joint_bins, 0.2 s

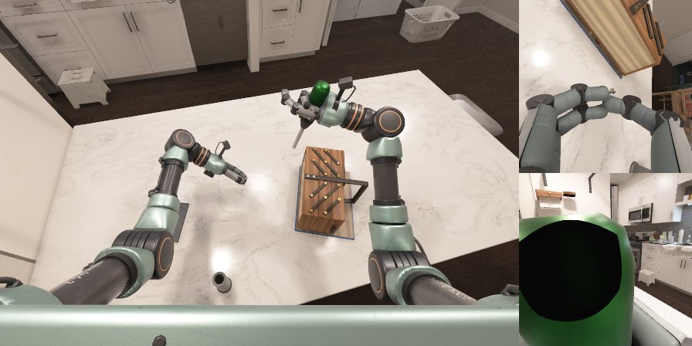R joints 20 7 99 97 -70 26, 567 -55 452, 28 95 15, 96 -29 2, 0, tips 0 7 136, 12 -31 60, -12 -31 61. L joints 27 -1 63 52 -99 44, 526 49 142, -15 -78 -60, -72 -33 61, 0, tips 0 5 128, 12 -4 130, -12 -4 130. Torso joints 796. Base. Head 0 56. Camera 126 0 785, 56 0 -83, 0 -100 0

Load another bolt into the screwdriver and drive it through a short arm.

128 128 128 128 128 128 0 128 128 128 128 128 128 128 128 128 139 119 104 149 137 121 0 128 128 128 128 128 128 128 128 128 128 128 128 128 128 128
